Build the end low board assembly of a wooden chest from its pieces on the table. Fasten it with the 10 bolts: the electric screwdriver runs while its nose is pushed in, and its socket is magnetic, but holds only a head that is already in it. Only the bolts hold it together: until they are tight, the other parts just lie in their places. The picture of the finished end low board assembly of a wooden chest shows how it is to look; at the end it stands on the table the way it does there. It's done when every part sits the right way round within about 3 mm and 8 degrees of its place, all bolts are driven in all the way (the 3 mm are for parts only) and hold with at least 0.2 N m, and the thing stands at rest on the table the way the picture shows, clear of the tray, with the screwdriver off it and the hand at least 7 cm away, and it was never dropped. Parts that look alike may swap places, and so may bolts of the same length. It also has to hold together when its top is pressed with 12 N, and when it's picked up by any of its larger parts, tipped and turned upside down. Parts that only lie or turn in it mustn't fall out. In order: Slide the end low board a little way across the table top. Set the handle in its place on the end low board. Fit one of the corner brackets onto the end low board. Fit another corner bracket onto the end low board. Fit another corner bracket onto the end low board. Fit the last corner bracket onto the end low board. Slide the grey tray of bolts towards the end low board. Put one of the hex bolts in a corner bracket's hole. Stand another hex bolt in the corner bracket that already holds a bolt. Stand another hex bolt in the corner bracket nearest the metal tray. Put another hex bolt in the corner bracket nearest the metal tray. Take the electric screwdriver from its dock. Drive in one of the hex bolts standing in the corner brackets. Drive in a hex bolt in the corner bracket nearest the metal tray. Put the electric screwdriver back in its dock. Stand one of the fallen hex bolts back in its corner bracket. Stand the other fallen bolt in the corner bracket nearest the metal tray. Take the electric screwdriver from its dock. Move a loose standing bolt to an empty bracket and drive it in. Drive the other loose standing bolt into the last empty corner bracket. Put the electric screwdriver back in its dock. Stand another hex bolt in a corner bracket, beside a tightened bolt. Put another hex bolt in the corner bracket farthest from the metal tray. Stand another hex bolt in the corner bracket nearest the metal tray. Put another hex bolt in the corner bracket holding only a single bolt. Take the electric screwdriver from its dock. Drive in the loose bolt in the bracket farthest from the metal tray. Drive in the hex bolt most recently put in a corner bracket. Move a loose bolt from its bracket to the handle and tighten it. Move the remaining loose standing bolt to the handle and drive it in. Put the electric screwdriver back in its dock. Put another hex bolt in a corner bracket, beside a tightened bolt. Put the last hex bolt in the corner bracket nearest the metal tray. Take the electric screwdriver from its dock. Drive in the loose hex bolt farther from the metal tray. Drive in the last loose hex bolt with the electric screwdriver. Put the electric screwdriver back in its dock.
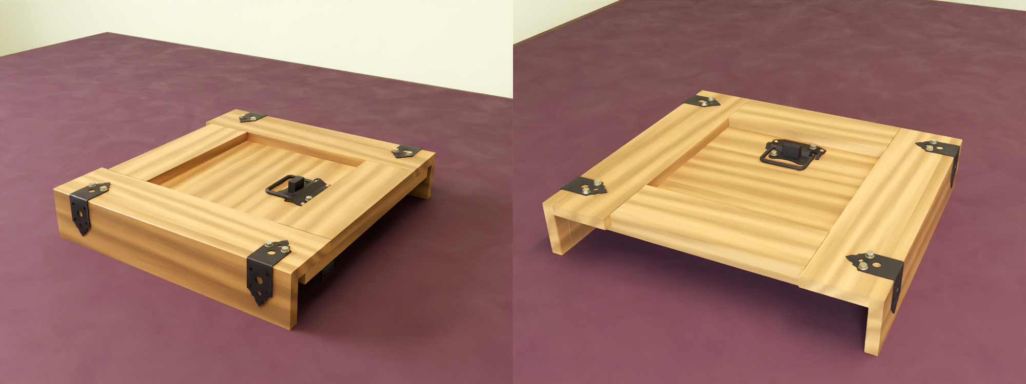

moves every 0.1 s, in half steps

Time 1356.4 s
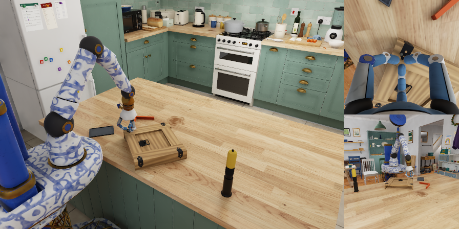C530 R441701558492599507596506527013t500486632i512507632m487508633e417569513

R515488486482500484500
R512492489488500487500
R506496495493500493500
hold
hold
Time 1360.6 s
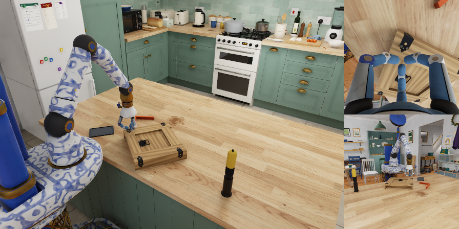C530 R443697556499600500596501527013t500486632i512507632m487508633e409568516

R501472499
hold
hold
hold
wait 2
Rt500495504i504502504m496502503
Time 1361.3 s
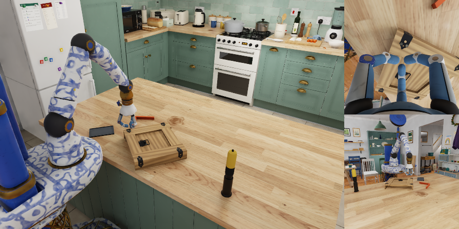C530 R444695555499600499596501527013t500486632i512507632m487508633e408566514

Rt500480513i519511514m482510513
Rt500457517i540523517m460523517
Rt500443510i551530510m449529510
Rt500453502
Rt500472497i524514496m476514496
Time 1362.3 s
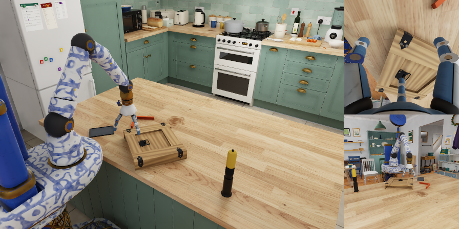C530 R444695555499600499596501527142t500419647i570541647m430541647e408566514

B500492500
B500479500
B500466500
B500457499
B500452499
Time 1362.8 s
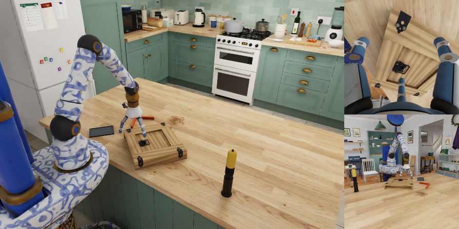C530 R454695548499600499596501527142t500418646i570541647m430541647e419566506

B500452499
B500455499
B500463500
B500476500
B500489500
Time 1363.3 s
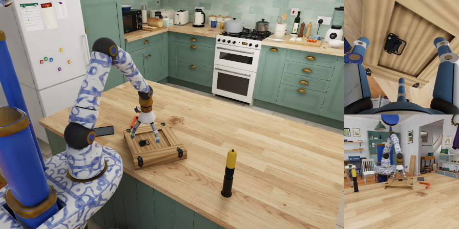C530 R472695535499600500596501526142t500418646i570541647m430541647e436566494

hold
hold
hold
hold
hold
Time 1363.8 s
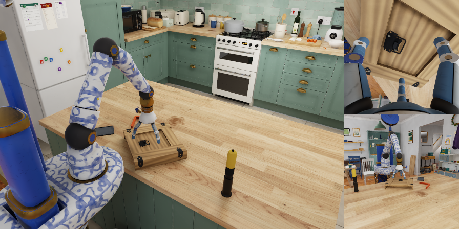C530 R472695535499600499596501526142t500418646i570541647m430541647e436566493

hold
hold
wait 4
R507492493t500501500i499499500m501499500
R522478482
R539462466t500504500i498499500m502499500
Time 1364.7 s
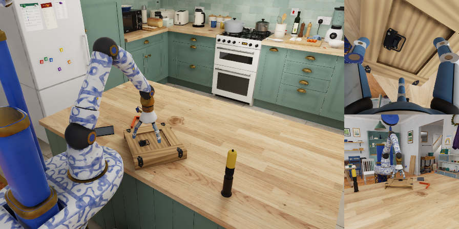C530 R474693534499600500596501526142t500419646i570540647m431540647e437565492

R553450451t500510503i488493504m512493504
R560444444t500520504i475486505m525486505
R562440443t500532503i459476502m541476502
R562442443i465480499m534480499
R561444446t500526497i467481492m533481492
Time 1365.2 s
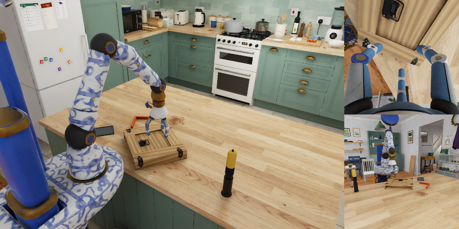C530 R489678519499600500596501526069t500450650i534519651m466519651e439559479

R563442447t500490497i512507496m488507496
R561442446t500485497i525515498m475514498
R560444444t500490498i522513500m478513500
R563442444t500496498i514508499m486508499
R563440444t500501499i504502499m497502499
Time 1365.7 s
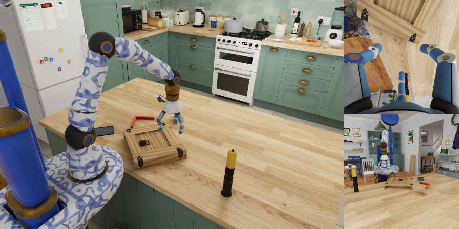C530 R506663504499600500596501526091t500445647i546527647m454527647e440556470

R563440447t500494500i507504500m493504500
R566444447t500497500i503502500m497502500
R566450447t500498500i502501500
R569458442t500501500i499500500
R573470435
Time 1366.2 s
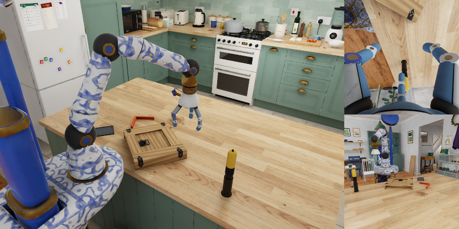C530 R524648490499600500596501526101t500441647i551529647m449529647e446557467

R578484434m501500500
R579494435
R579500432
R578504431
R573504432
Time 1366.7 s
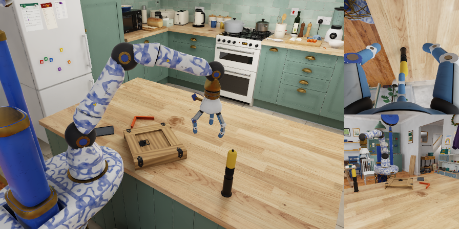C530 R542646473498600499596502526100t500442647i550530647m450530647e462565465

R573502432
R573502435
R569502439
R559502448
R547502459
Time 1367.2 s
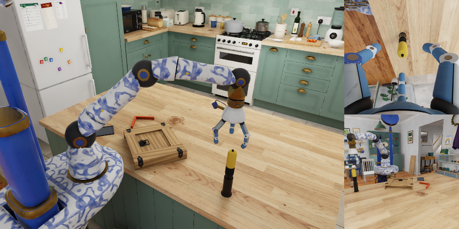C530 R563647455498600499596502526100t500442647i550530647m450530647e479579458

R529502473
R513500488
hold
hold
hold
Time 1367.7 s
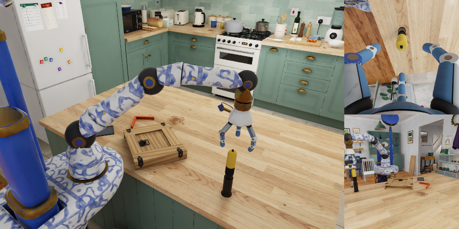C530 R567647451499600499596501526100t500442647i550530647m450530647e483583455

hold
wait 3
R500504500
R498520504
R498538510
R497550511
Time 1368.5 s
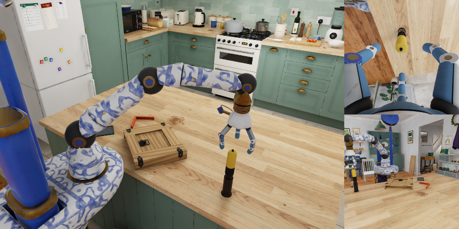C530 R567651452499600499596501526100t500442647i550530647m450530647e482583456

R497558508
R498558504
R500558500
R501556499
R501554499
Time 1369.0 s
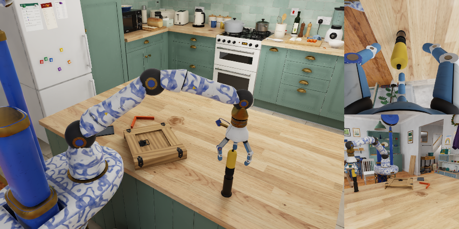C530 R566667453499600499596501526100t500442647i550530647m450529647e484585458

R500548500
R499538501
R499532501
R500526500
R500516500
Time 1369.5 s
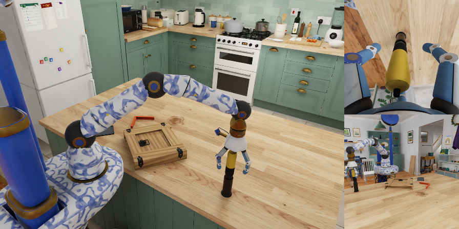C530 R566677453499600499596501526100t500442647i550530647m450529647e486588458

hold
hold
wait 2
R500500500
R500504500
R500508500
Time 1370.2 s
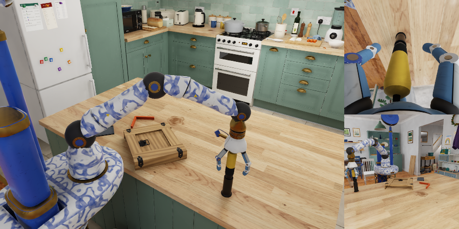C530 R566678453499600499596501526100t500442647i550530647m450529647e486588458

R500508500
R500508500
R500510500
R500510500
R499510501
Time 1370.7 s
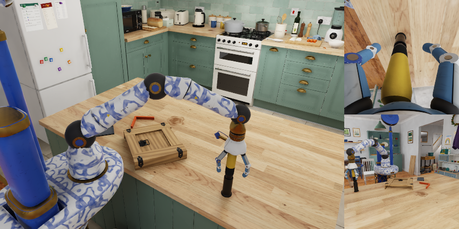C530 R566681453499600499596501526100t500442647i550530647m450529647e486589459

R499510501
R500498500
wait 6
Rt500503500i498498500m502498500
Rt500504500i497498500m503498500
Rt500504500i497498500
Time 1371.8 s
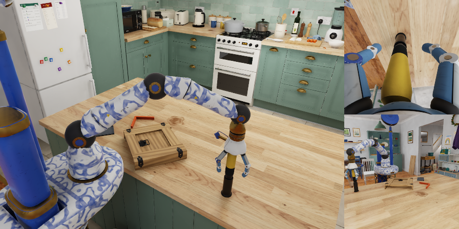C530 R566681453499600499596501526098t500443647i549529647m451529647e486589459

Rt500503500i496498500m504498500
Ri496498500m503498500
Ri496498500m504498500
Rt500502500i496498500m504498500
Rt500503500i496497500m504498500
Rt500504500i496497500m504497500
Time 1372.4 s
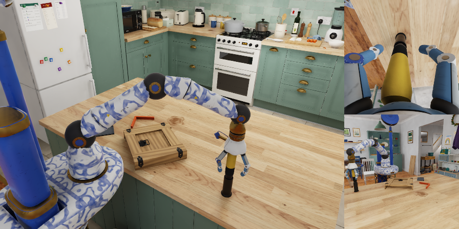C530 R566681453499600499596501526086t500448647i543525647m456525647e486589459

Rt500505500i496497500m504497500
Rt500505500i496497500m504497500
Rt500505500i496498500m504497500
Rt500505500i495498500m505497500
Rt500505500i495498500m505498500
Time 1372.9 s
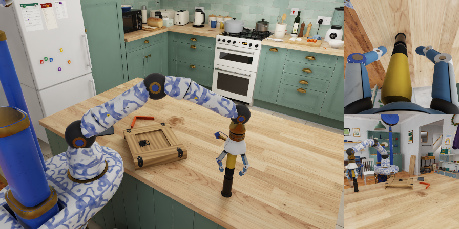C530 R566681453499600499596501526071t500456647i537521647m463521647e486589459

Rt500505500i495497500m505498500
Rt500505500i495497500m505497500
Rt500505500i495497500m505497500
Rt500505500i495497500m505497500
Rt500505500i495497500m505497500
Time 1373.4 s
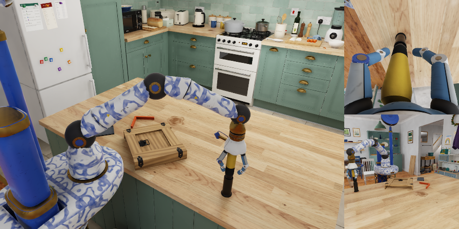C530 R566681453499600499596501526055t500463647i530517647m470518647e486589459

Rt500505500i495497500m505497500
Rt500505500i495497500m505497500
Rt500505500i495497500m505497500
Rt500501500i495497500m505497500
Ri495497500m505497500
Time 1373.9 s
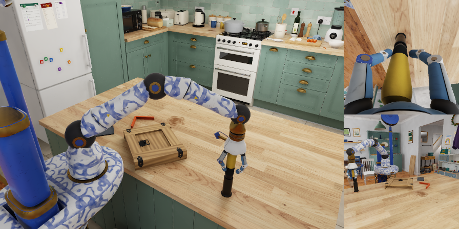C530 R566681453499600499596501526041t500468647i523513647m477513647e486589459

Ri495497499m505497499
Ri495497499m505497499
Ri499499500m505497500
hold
Rm504498500
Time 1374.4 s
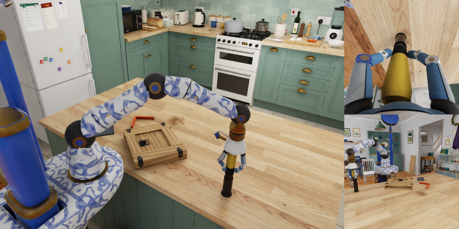C530 R566681453499600499596501526034t500468647i520512647m483510647e486589459

Rt500508498i490494496m508495496
Rt500521492i475485485m523487485
Rt500532485i464479472m534480472
Rt500534483i462478469m535479469
R500500500t500533483i463478469
R500496500
R500478500
R500456500i464477470
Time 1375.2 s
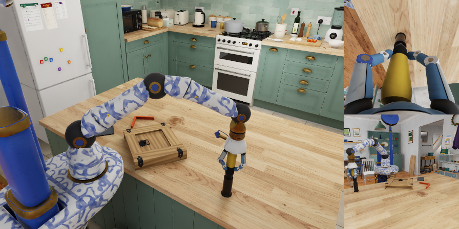C530 R566678453499600499596501526029t500470646i517511646m486509646e486589458

R499436499
R499428499
R501426499
R501428499i465477470
R500430500
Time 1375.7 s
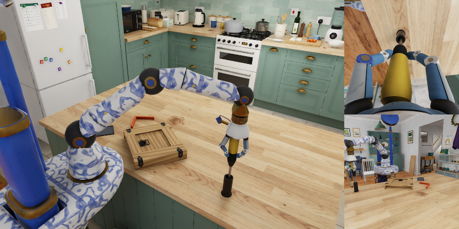C530 R567660453499600499596501526029t500470646i517511646m486509646e483584457

R499432501
R499444501
R500460500
R500476500i465476470
hold
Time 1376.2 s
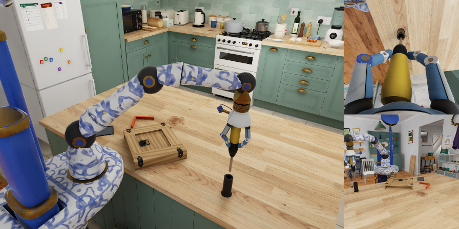C530 R566649453499600499596501526029t500470646i517511646m486509646e482582456

hold
hold
Rm534478470
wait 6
R488498517
R476498539
R464496564
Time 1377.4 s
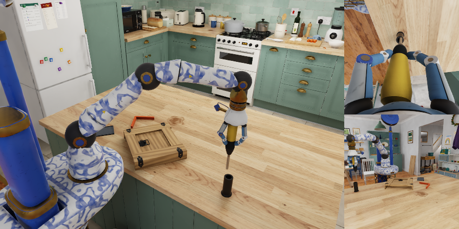C530 R563650459499600499596501526029t500470646i517511646m486509646e480580458

R455494580
R449496589497500500500
R447496587i466475470m533478470
R447496587
R447496584499500501500
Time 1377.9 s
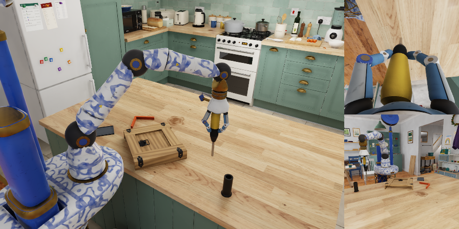C530 R550650482500600498597500526029t500470646i517511646m486509646e468571469

R449496586
R450498590
R450504590
R451508592
R453510590
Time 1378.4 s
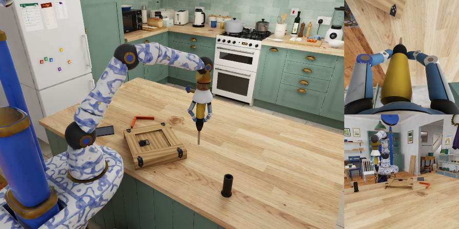C530 R537651506500600497596501526029t500470646i517511646m486509646e459568477

R453510587
R451512586
R451514586m533477470
R449514589
R447512590
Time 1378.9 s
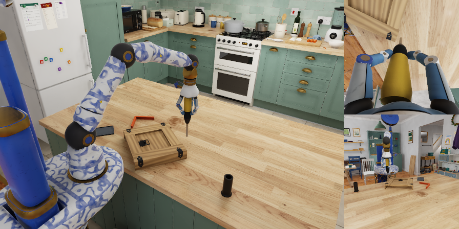C530 R524656530500600497596501526028t500470646i517510646m486509646e454570486

R446512589
R447512590
R449512589
R449512586m532477471
R447512584
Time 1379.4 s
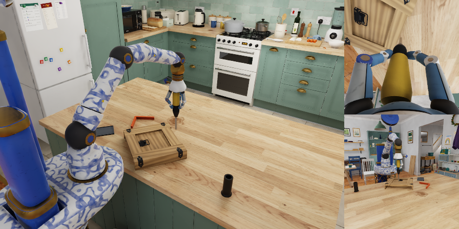C530 R510660554500600497596501526028t500470646i517510646m486509646e450575497

R450512584
R452512583
R455510580
R462508565
R470506547
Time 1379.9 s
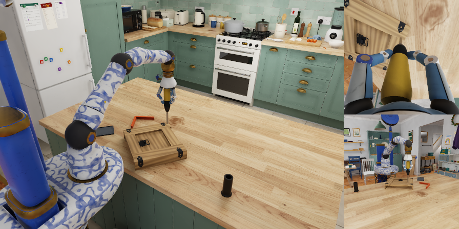C530 R499663573500600497596501526028t500470646i517510646m486509646e447585508

R483502526
hold
hold
hold
hold
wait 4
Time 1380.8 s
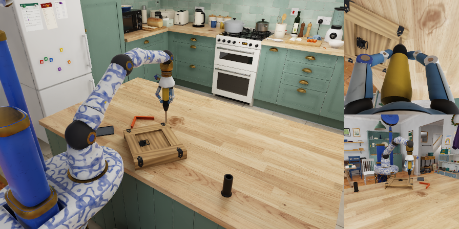C530 R497664576500600497596501526028t500470646i517510646m486509646e447587510

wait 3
Rm531477471
R496498504
R491502508
R488506511
R490504512
R494504508
